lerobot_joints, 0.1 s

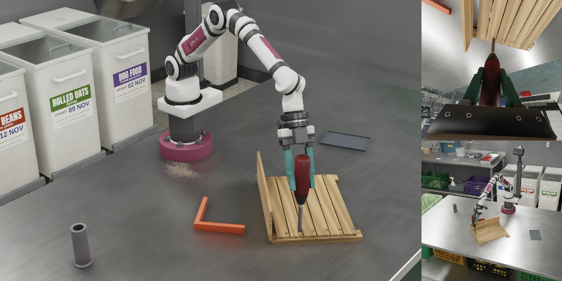R joints 12 42 78 -30 42 26, 562 -165 164, 37 -27 -89, 59 81 0, 37. Camera 1293 -1259 952, -61 65 -45, 74 67 -3
{"j1.pos": 11.8, "j2.pos": 42.0, "j3.pos": 77.7, "j4.pos": -29.6, "j5.pos": 42.1, "j6.pos": 26.2, "grip.pos": 46}

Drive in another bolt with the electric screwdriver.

{"j1.pos": 11.8, "j2.pos": 42.4, "j3.pos": 78.0, "j4.pos": -30.1, "j5.pos": 41.3, "j6.pos": 27.0, "grip.pos": 0}
